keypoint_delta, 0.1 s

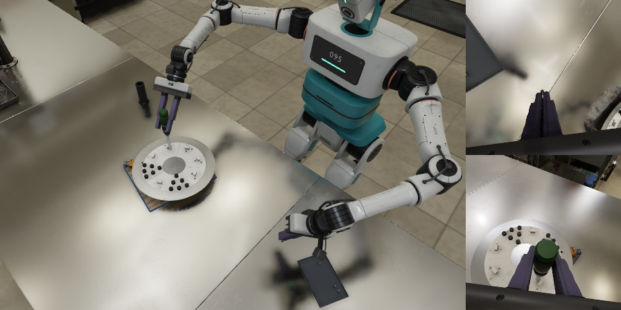R -236 843 856, -25 70 -66, -94 0 35, 30. L 172 955 490, -38 89 25, -92 -38 -4, 2. Base. Camera 1025, 1 76 65, 100 -1 0

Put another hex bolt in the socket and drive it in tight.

R500500500472501510528501489 L491501509492493506483493501 B500500500
